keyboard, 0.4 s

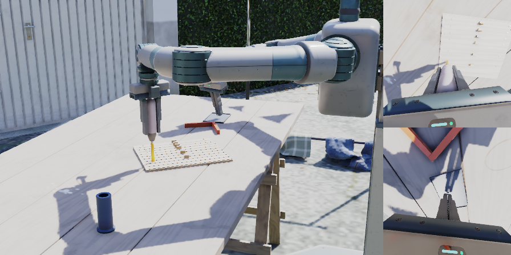R 117 585 2154, 21 95 23, -74 0 68, 2. L -145 491 1591, 1 100 0, 86 -1 51, 35. Base. Camera 618, 0 29 96, 100 2 0

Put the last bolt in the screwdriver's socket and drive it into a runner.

R> d1 r4 s1 x2 L> r2 x35
